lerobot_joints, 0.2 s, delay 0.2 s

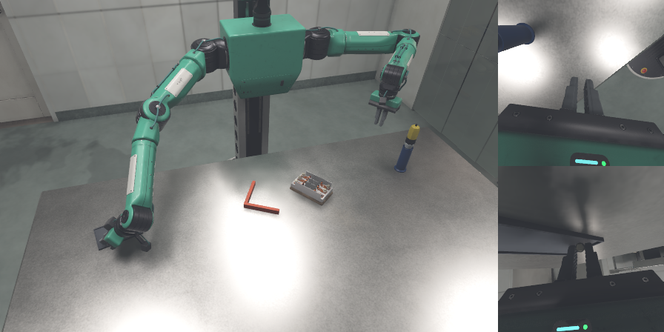R joints 82 38 -121 31 -105 86 119, 650 -704 21, -36 -64 -68, 87 -49 0, 14. L joints 84 81 -83 125 90 -91 -11, 434 400 153, 0 0 -100, -81 -58 0, 11. Torso joints 561. Base. Camera 1457 -415 943, -74 19 -65, 25 97 -1
{"right_j1.pos": 81.8, "right_j2.pos": 38.4, "right_j3.pos": -121.2, "right_j4.pos": 31.3, "right_j5.pos": -105.2, "right_j6.pos": 85.9, "right_j7.pos": 119.1, "right_grip.pos": 12, "left_j1.pos": 83.6, "left_j2.pos": 81.2, "left_j3.pos": -82.8, "left_j4.pos": 125.2, "left_j5.pos": 89.7, "left_j6.pos": -91.2, "left_j7.pos": -10.7, "left_grip.pos": 10, "t1.pos": 561.3, "forward.pos": 0.0, "left.pos": 0.0, "turn_left.pos": 0.0}

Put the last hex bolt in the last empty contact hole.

{"right_j1.pos": 86.7, "right_j2.pos": 41.6, "right_j3.pos": -121.7, "right_j4.pos": 41.4, "right_j5.pos": -106.2, "right_j6.pos": 89.1, "right_j7.pos": 117.5, "right_grip.pos": 8, "left_j1.pos": 83.6, "left_j2.pos": 81.3, "left_j3.pos": -82.8, "left_j4.pos": 125.2, "left_j5.pos": 89.7, "left_j6.pos": -91.2, "left_j7.pos": -10.7, "left_grip.pos": 10, "t1.pos": 561.3, "forward.pos": 0.0, "left.pos": 0.2, "turn_left.pos": 0.0}
